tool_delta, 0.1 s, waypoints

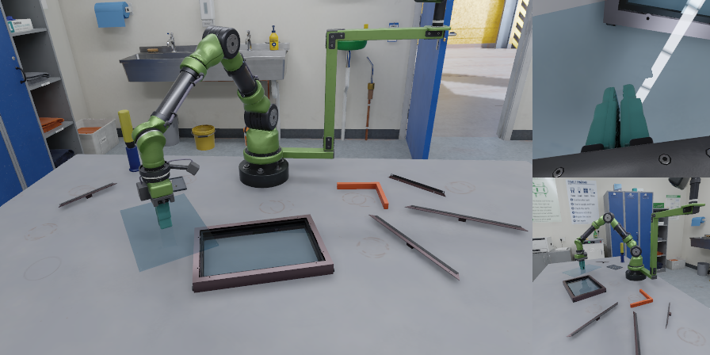R -273 504 782, 0 100 0, 46 0 -89, 7. Camera 581, -2 45 89, 100 4 0

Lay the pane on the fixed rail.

R559547491500500454493
